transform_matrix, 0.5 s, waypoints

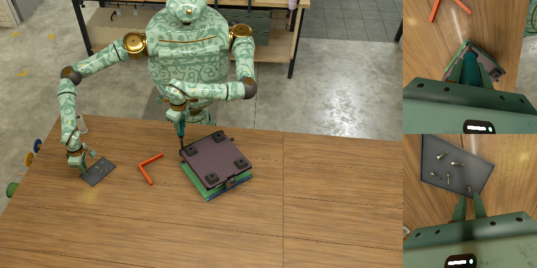R 439 -527 47, 1 0 -100, 99 -15 1, 18. L 420 -65 247, 0 0 -100, -77 64 0, 31. Base. Camera 1527 -39 1385, -68 4 -73, 9 100 -3
right matrix: 0.147 0.989 0.008 0.439 0.989 -0.147 -0.002 -0.527 0.000 0.008 -1.000 0.047; gripper: 0.018
left matrix: -0.639 -0.769 0.000 0.420 -0.769 0.639 -0.001 -0.065 0.001 0.000 -1.000 0.247; gripper: 0.031
base: 0.000 0.000 0.000

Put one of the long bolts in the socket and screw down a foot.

right matrix: -0.465 0.885 0.008 0.442 0.885 0.465 0.002 -0.492 -0.002 0.008 -1.000 0.060; gripper: 0.013
left matrix: -0.639 -0.769 0.006 0.421 -0.769 0.639 -0.003 -0.065 -0.001 -0.006 -1.000 0.270; gripper: 0.021
base: 0.000 0.001 0.000
